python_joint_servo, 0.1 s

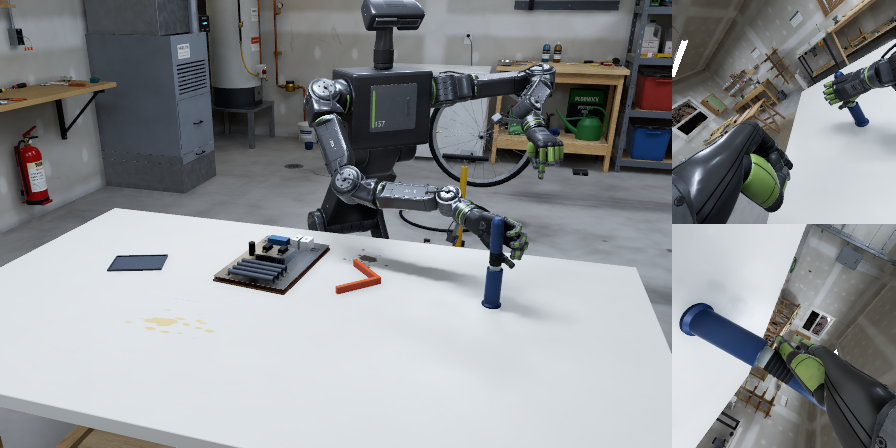R joints 48 5 -49 62 -23 -36 -21, 731 -56 910, 83 -49 -26, 49 87 -5, 0, tips 64 94 83, 24 86 101, 5 83 109, -14 78 103, -32 68 88. L joints 110 68 -117 122 42 -41 64, 522 241 1018, 32 -9 -94, -91 24 -34, 0, tips 21 -44 80, 17 -47 124, 6 -44 74, -10 -40 66, -22 -38 60. Torso joints 424. Base. Camera 1732 -900 1476, -86 37 -36, 40 92 0
right.servo_j([0.832, 0.085, -0.863, 1.083, -0.393, -0.623, -0.363])
right.gripper.move(0.000)
right.move_thumb(0.064, 0.094, 0.083)
right.move_index(0.024, 0.086, 0.101)
right.move_middle(0.005, 0.083, 0.109)
right.move_ring(-0.014, 0.078, 0.103)
right.move_little(-0.032, 0.068, 0.088)
left.servo_j([1.926, 1.192, -2.036, 2.122, 0.735, -0.708, 1.123])
left.gripper.move(0.000)
left.move_thumb(0.021, -0.044, 0.080)
left.move_index(0.017, -0.047, 0.124)
left.move_middle(0.006, -0.044, 0.074)
left.move_ring(-0.010, -0.040, 0.066)
left.move_little(-0.022, -0.038, 0.060)
torso.move(0.424)
base.move(0.000, 0.000, 0.000)

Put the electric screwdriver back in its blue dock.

right.servo_j([0.820, 0.100, -0.861, 1.108, -0.398, -0.632, -0.364])
right.move_thumb(0.063, 0.093, 0.084)
right.move_index(0.023, 0.081, 0.105)
right.move_middle(0.004, 0.084, 0.111)
right.move_ring(-0.014, 0.078, 0.105)
right.move_little(-0.032, 0.069, 0.090)
left.servo_j([1.927, 1.191, -2.035, 2.124, 0.734, -0.710, 1.126])
left.move_thumb(0.022, -0.044, 0.080)
left.move_middle(0.006, -0.043, 0.075)
left.move_ring(-0.010, -0.040, 0.065)
